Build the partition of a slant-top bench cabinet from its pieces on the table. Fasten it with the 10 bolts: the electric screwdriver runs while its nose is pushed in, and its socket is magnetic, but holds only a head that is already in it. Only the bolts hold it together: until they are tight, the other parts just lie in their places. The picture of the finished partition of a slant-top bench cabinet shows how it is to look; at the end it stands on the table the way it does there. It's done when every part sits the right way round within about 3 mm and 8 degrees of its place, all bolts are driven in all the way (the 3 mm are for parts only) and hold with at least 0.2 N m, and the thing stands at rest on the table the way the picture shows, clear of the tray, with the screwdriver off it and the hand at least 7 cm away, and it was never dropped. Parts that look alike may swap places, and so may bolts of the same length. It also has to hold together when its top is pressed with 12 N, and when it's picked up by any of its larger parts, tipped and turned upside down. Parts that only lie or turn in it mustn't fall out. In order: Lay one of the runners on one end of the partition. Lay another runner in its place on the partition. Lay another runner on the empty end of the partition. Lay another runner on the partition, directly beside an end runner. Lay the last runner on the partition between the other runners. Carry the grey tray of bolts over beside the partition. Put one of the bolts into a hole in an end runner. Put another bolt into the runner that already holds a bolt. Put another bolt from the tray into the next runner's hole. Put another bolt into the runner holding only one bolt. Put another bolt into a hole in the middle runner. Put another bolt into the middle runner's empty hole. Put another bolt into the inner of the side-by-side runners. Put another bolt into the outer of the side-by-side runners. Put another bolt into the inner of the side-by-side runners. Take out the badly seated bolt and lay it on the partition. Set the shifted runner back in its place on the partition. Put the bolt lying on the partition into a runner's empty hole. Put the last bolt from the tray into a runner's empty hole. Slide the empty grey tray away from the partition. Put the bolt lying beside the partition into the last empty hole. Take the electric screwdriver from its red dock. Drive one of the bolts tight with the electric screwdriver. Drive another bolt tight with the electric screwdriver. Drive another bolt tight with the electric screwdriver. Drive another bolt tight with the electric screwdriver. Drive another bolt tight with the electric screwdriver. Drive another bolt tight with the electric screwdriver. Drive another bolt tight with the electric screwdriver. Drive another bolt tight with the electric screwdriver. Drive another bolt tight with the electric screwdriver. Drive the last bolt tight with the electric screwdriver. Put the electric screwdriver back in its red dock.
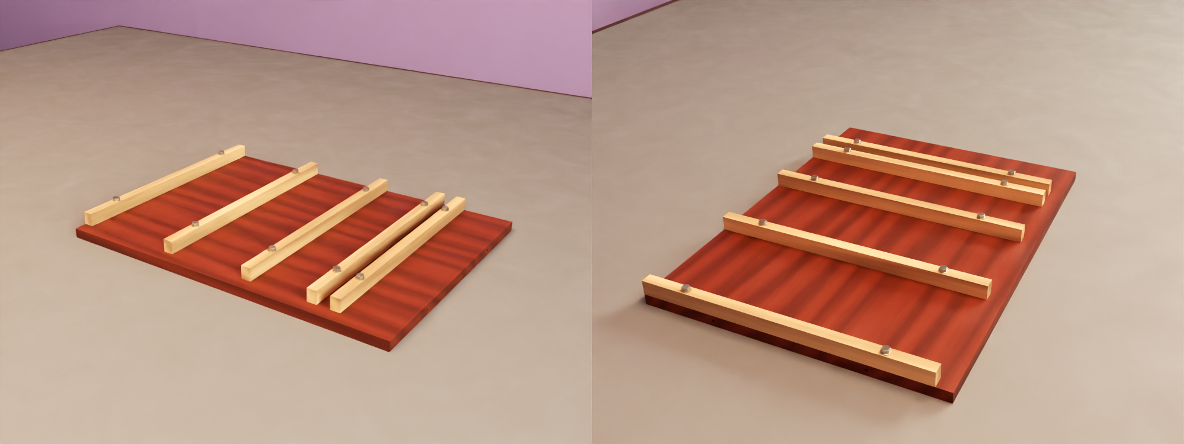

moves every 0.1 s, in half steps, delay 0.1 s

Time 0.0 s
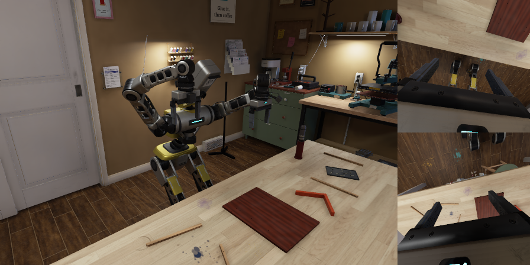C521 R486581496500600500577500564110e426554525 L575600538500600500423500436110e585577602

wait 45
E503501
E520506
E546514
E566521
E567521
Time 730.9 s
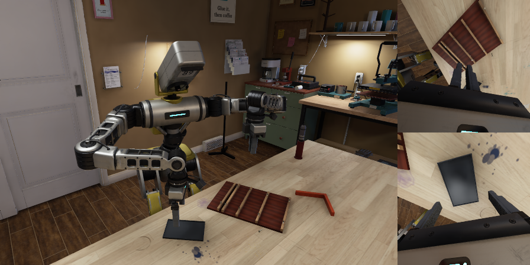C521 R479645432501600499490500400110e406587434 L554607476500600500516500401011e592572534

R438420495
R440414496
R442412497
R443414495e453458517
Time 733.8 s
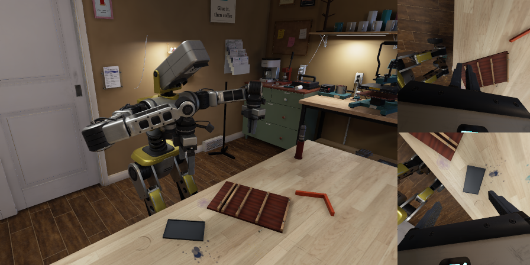C521 R490607447501600500531500405110e421572432 L564607530500600500554500416011e577573597

R502500503 L502500503 B500500513
R490500497500502500500 L497500492500502500500 B505500515
R499500498500500500500 L499500498500500500500 B512500529
R523500505500494500500 L506502518501494502500 B517501541
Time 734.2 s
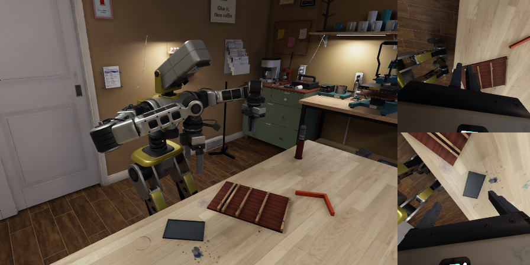C521 R496607449501600500537500407110e428572429 L566607536500600499559499419011e575573604

R529500512498492501500 L507502529501492502500 B516501540
R510500505498498501500 L501500513 B511500526
R482500492500506500500 L496498481500504500500
R464500481502510499500 L495498462500510500500
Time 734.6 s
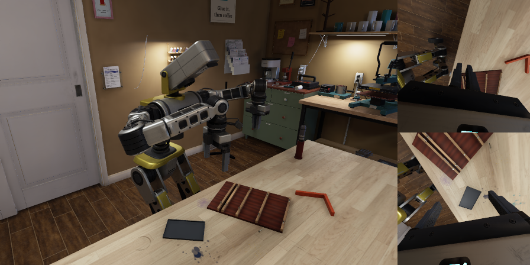C521 R514607450500600500547500412110e449572423 L573607545499600500568500427011e573573614

R466500484502508499500 L497498465500510500500
R482500492500506500500 L500500479499506498500
R495500498
hold
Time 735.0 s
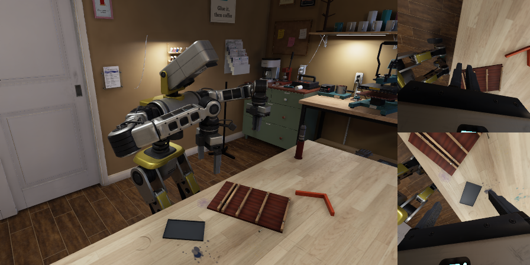C521 R508607448500600500543500410110e444572423 L572607539500600499564500423011e575573609

L500500500500500500500
R499500498 L499500498
hold
hold
hold
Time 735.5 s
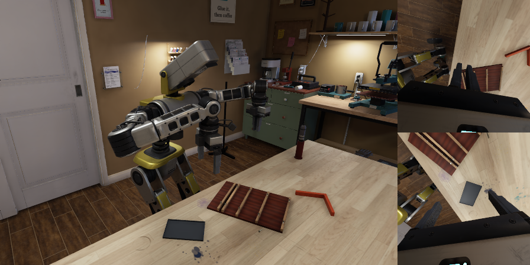C521 R508607448500600500543500410110e443572423 L572607539500600499564500423011e575573608

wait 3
R502502499
R510508497503498496500
R519520494506496494481
R529538486510494490500
R542554481514492483460
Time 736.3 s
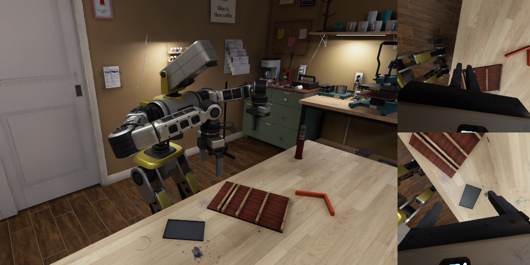C521 R512612446504600505546502411091e443575422 L572607539500600499564500423011e575573609

R552564473516488480469
R558568468517488477460
R566572466518488474500
R570572465518488474483
